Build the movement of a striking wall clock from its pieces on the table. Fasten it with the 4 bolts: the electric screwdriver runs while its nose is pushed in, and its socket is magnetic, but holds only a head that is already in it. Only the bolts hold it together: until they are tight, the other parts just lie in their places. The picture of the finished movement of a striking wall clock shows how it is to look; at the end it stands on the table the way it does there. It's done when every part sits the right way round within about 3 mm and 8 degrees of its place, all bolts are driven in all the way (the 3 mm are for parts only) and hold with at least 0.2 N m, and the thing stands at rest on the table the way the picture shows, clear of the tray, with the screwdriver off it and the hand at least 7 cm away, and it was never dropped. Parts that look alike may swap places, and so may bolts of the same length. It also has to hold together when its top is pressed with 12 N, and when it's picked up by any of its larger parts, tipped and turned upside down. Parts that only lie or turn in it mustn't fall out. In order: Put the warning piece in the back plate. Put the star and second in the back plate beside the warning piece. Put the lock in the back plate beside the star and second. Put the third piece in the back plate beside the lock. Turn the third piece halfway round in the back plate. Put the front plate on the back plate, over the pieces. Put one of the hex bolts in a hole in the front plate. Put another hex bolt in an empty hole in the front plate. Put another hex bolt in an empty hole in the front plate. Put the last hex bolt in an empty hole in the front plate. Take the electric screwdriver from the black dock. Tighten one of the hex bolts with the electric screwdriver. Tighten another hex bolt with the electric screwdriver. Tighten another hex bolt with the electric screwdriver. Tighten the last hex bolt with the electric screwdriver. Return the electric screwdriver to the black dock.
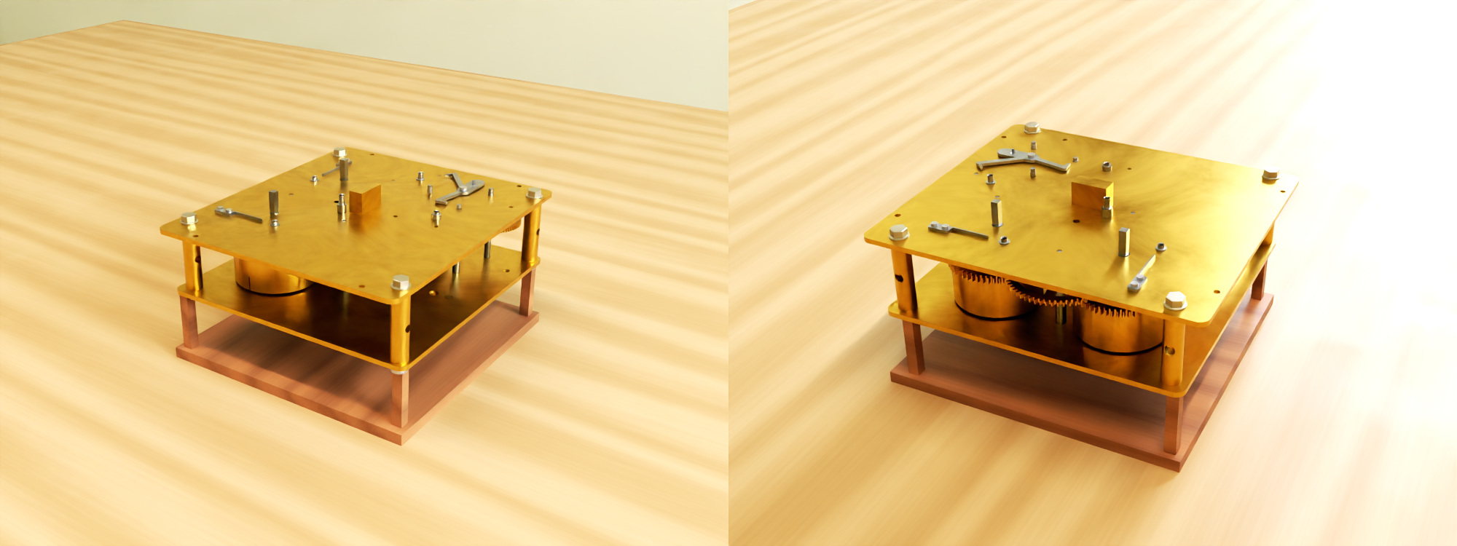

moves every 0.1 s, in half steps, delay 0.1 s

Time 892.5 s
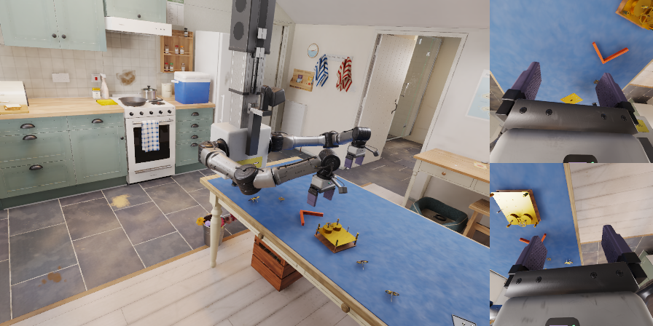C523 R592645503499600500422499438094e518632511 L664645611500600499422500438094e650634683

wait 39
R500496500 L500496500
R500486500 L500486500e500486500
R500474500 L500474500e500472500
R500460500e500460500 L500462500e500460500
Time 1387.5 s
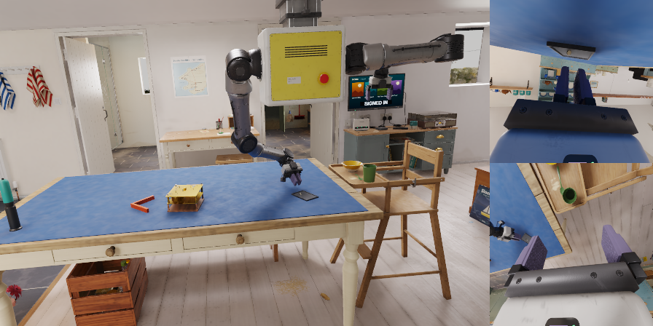C515 R670538665503599516600499491094e703485583 L561636634524558422595501530012e494573621

L504510480500502500500
L506512473
L507514472500502500500
L503516470500504500500
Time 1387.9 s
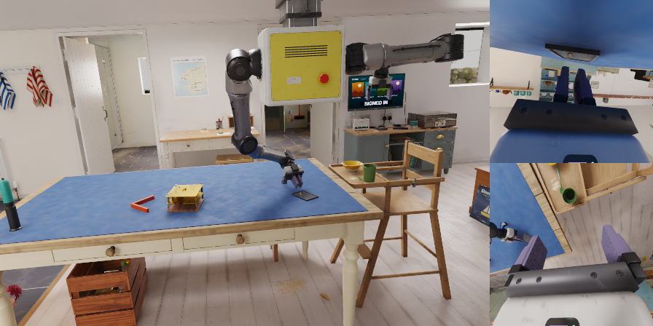C515 R670538665503599516600499491094e703485583 L562639629523558422596501529012e495575618

L502514471
L502512476500502500500
L502512480500502500500
L502510488
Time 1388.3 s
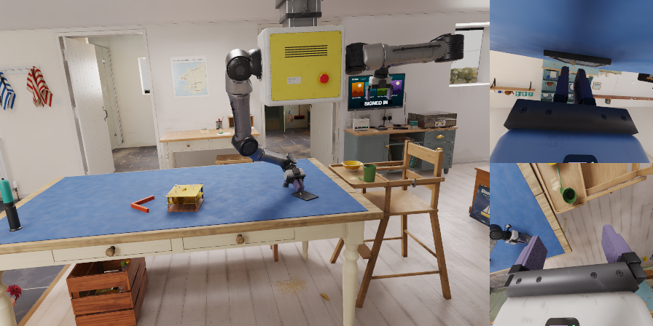C515 R670538665503599516600499491094e703485583 L562641624522558422596501527012e495576616

L502508492
L500508496
L500508496
L499506497
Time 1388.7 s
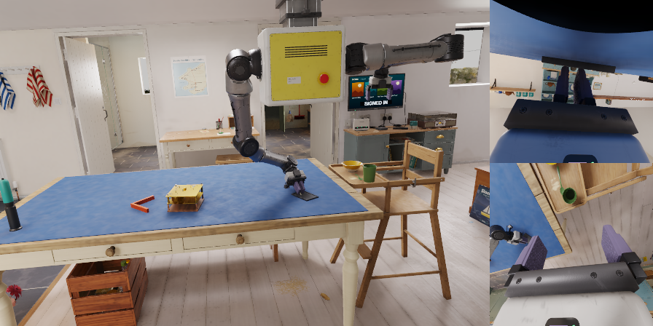C515 R670538665503599516600499491094e703485583 L562643622522558421596500527012e496576614

L501506498
L500504500
hold
hold
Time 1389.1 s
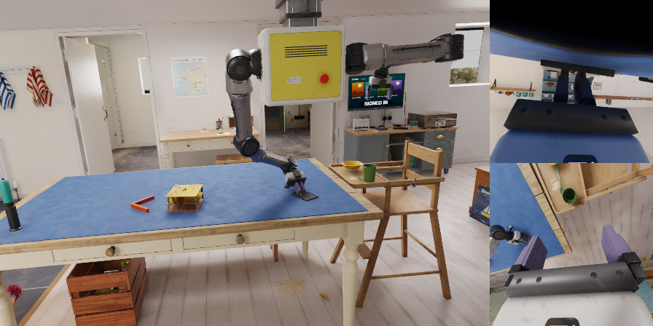C515 R670538665503599516600499491094e703485583 L563644622522558421596500527012e496576614

L498504499500500500500
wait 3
L498502499
L497502501500500500488e496498507
hold
hold
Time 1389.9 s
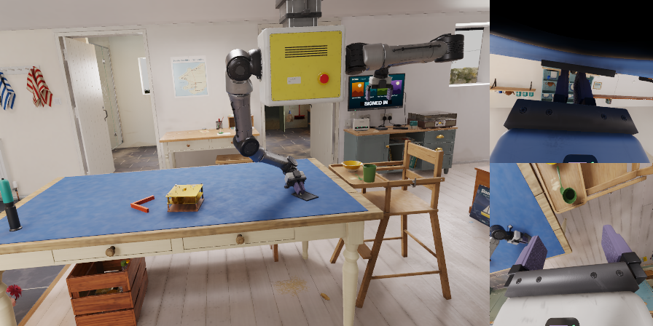C515 R670538665503599516600499491094e703485583 L562644622522558421596500527012e496576615

hold
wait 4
L501500498
L501492498
L498480499
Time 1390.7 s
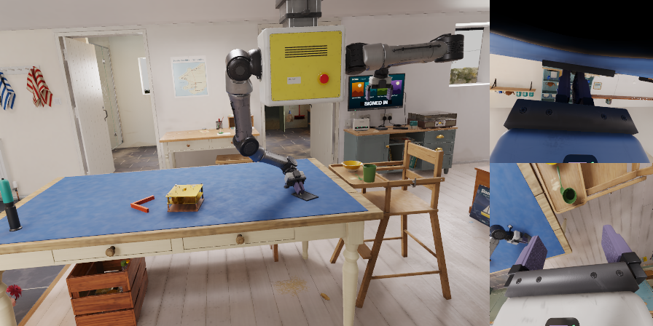C515 R670538665503599516600499491094e703485583 L562644622522558421596500527008e496576615

L497472501502500501500
L499470502506500501500
L503464504516500504500
L503454504526500507500
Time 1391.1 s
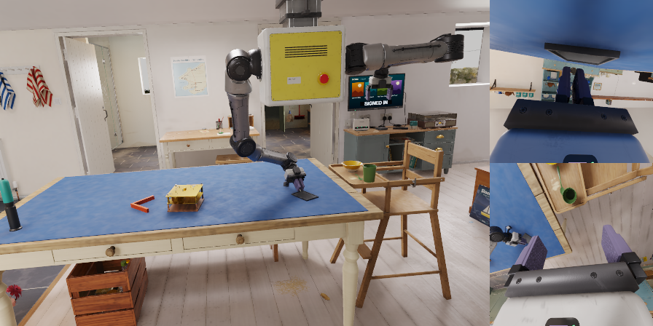C515 R670538665502599516600499491094e703485583 L562638622521561424596500527008e490576614

L502442505532500508500
L500434504534500509500
L500432504534500509500
L500436504532500508500
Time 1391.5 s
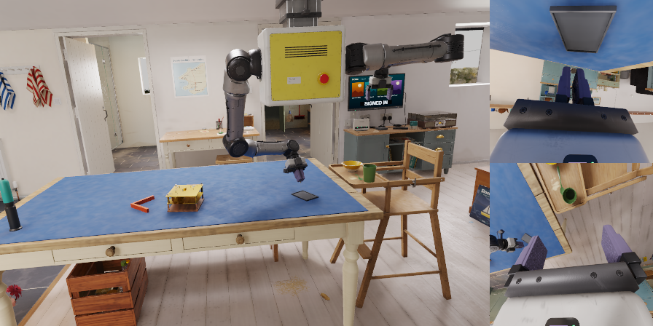C515 R670538665502599516600499491094e704485583 L562626623517577438596500527008e483576615

L498448503524500506500
L498462503516500504500
L499482502508502502500
L500494500
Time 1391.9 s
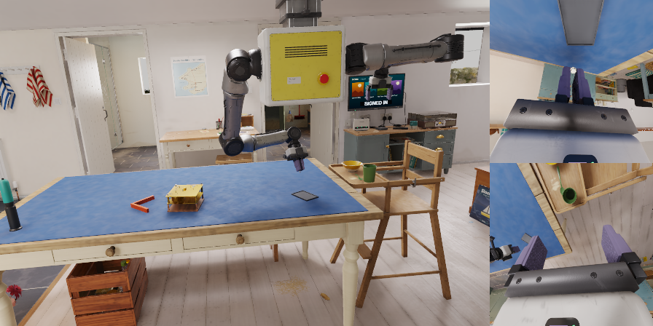C515 R670538665502599516600499491094e703485583 L562615624513588454596500527008e479574617

L500500500500500500500
hold
hold
hold
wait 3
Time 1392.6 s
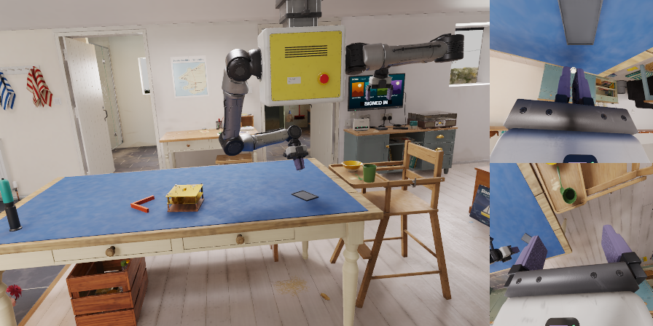C515 R670538665503599516600499491094e703485583 L562614624513588455596500527008e479574617

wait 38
B500500506
B500500518
B500500532
B500500546
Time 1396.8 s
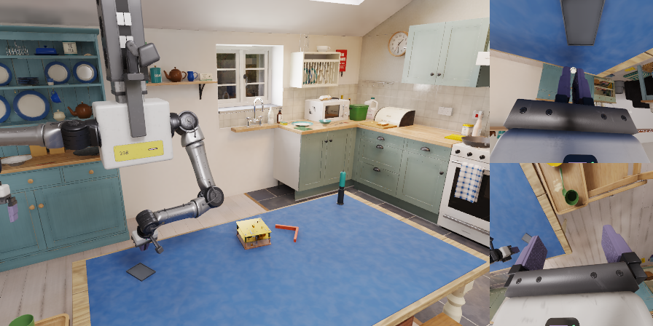C518 R312618462505599484407499463094e245565519 L389694547468588535426500432008e460654591

B500500557
B500500566
B500500571
B500500573
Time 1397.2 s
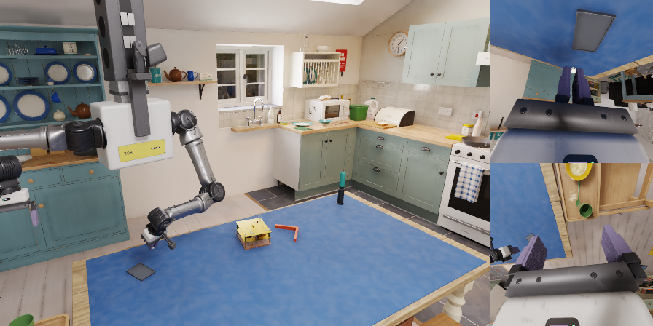C518 R339618452508599486416499446094e262565496 L399694551462588528441500420008e460654607

B500500572
B500500568
B500500560
B500500550
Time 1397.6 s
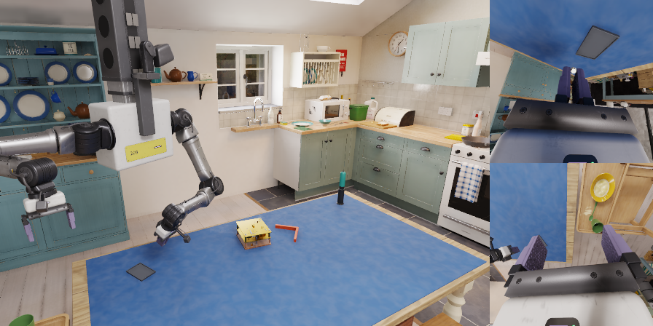C518 R366618448511599487427499432094e280565479 L407694556458588520456500410008e457654621

B500500538
B500500523
hold
hold
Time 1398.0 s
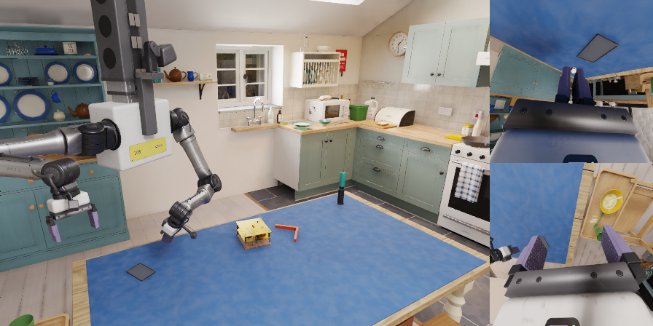C518 R381618448512599488434499425094e295565468 L411694559456588516465500406008e454654631

hold
hold
hold
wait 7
L509500508500498497500
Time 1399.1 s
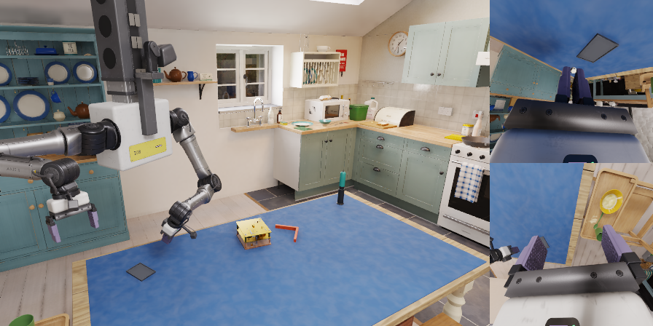C518 R380618448512599488434499425094e294565469 L411694559456588516465500406008e454654630

L522500519501494494500
L539500536500488490500
L554498552500482487500
L567498562501480484500
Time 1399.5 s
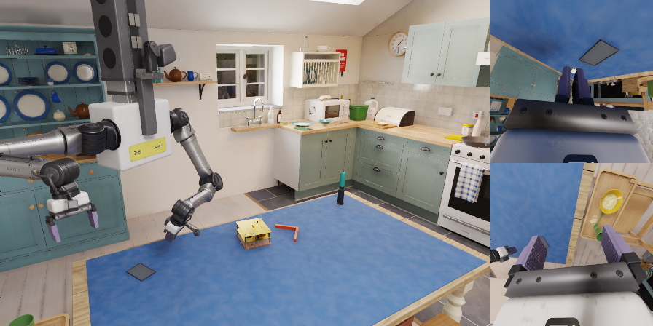C518 R380618448512599488434499425094e294565469 L415694563459590514470501405008e456654636

L574500565501478482500
L578498564502476479500
L580496563500476480500
L580496563501476482500
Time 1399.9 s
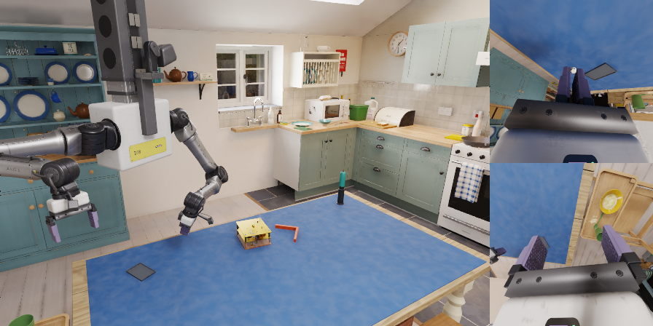C518 R380618448512599488434499425094e294565469 L430694577470595509486505401008e462650653

L578496567503476480500e525462576
L576496568502476479500
L579498568500476480500
L579498568501476482500
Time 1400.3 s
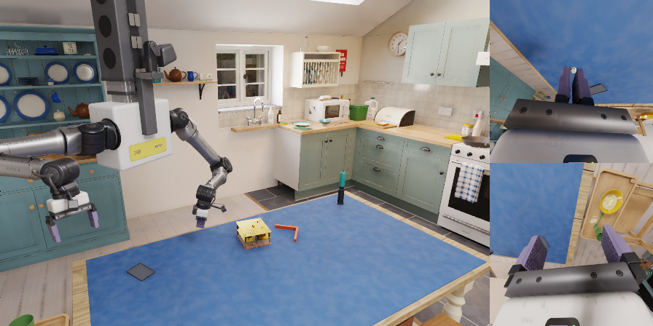C518 R380618448512599488434499425094e294565469 L447693591483598505505506400008e467642670

L579496566501476482500
L579494566500476480500
L580494567502476479500e511448562
L580496570502476479500
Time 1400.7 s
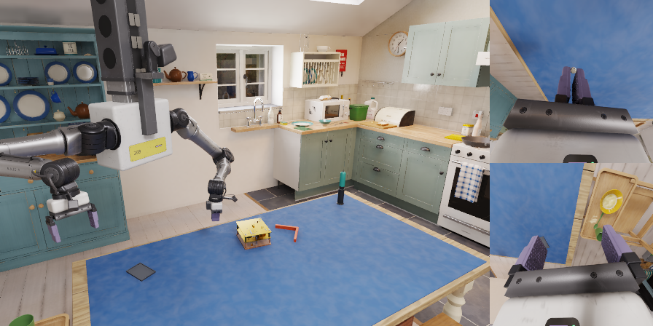C518 R380618448512599488434499425094e294565469 L465692606496600504524505403008e469633685

L580498567500476480500
L570506560501480482500
L559516548502484486500
L537530530501490492500
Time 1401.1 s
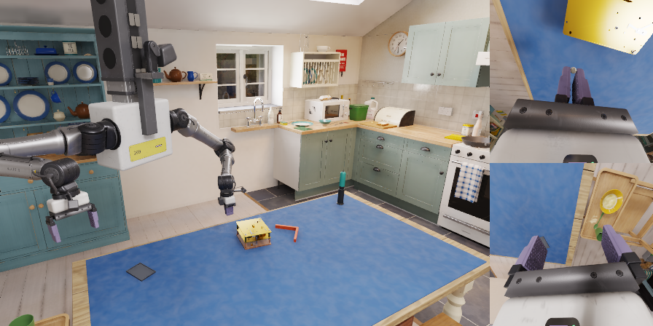C518 R380618448512599488434499425094e294565469 L481692620510599505541501409008e469623696

L515542514
L502542503
L498534501
L498520501
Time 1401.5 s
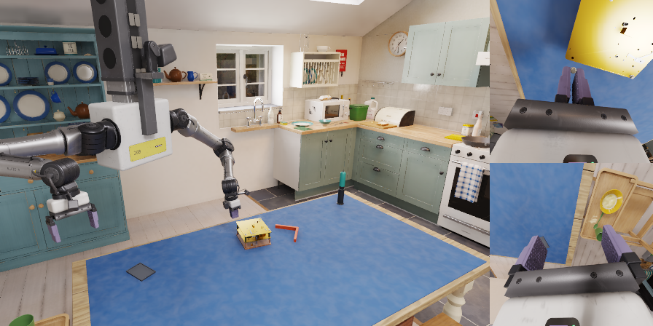C518 R380618448512599488434499425094e294565469 L486699625513599506545500411008e468624697

hold
L500502500
hold
hold
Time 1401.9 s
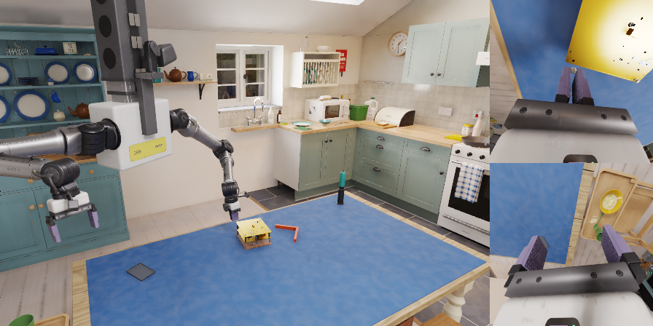C518 R380618448512599488434499425094e294565469 L486702625513599506545500411008e467625697

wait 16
L500502497500498500500
L500510497
L500514497
L500516500
